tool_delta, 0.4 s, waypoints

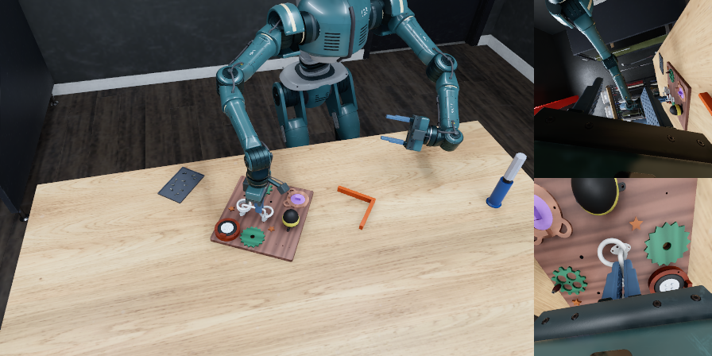R -30 979 828, 0 100 0, -29 0 -96, 5. L 393 855 1066, -98 -9 20, -18 86 -47, 61. Base. Camera 1044, 0 72 70, 100 1 0

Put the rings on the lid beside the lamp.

R500499504500502501495 L500500500 B500500500
